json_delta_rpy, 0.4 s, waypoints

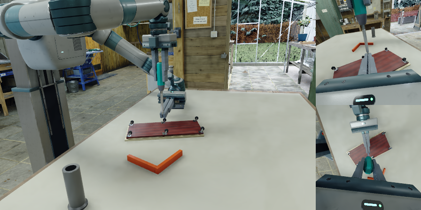R 599 -74 990, 0 0 -100, 96 -28 0, 28. L 599 -62 833, 0 -97 -25, -100 0 0, 2. Base. Camera 882 -897 1156, -33 89 -30, 94 33 -5

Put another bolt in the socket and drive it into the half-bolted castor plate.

{"right": {"position": {"x": -0.2, "y": -0.3, "z": -1.9}, "rotation": {"roll": 0.0, "pitch": 0.0, "yaw": 33.0}, "grip": 0.00}, "left": {"position": {"x": -0.1, "y": 0.0, "z": 0.1}, "grip": 0.00}, "base": {"forward": 0.0, "left": 0.1, "turn_left": 0.0}}
